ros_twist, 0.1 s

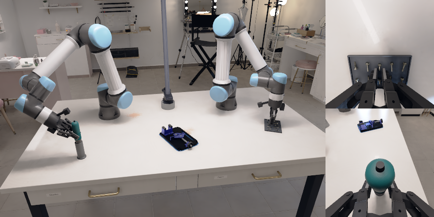R 522 -540 144, 0 74 -68, 100 0 0, 35. L 377 592 37, 0 0 -100, -90 44 0, 10. Camera 1625 -211 785, -89 9 -44, 12 99 -3

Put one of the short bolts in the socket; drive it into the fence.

right_twist: {linear: {x: 0.000, y: 0.000, z: 0.000}, angular: {x: 0.00, y: 0.00, z: 0.00}}
right_gripper: {position: 0.025}
left_twist: {linear: {x: -0.001, y: -0.002, z: -0.020}, angular: {x: 0.00, y: 0.00, z: 0.07}}
left_gripper: {position: 0.010}
